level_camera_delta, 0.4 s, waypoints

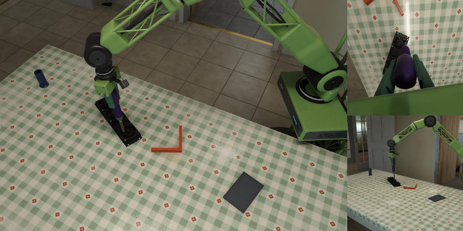R -225 848 741, 7 99 -7, -29 -5 -96, 37. Base. Camera 1084, 0 78 63, 100 0 0

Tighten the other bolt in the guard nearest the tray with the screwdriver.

R507500467503445510490 B500500500
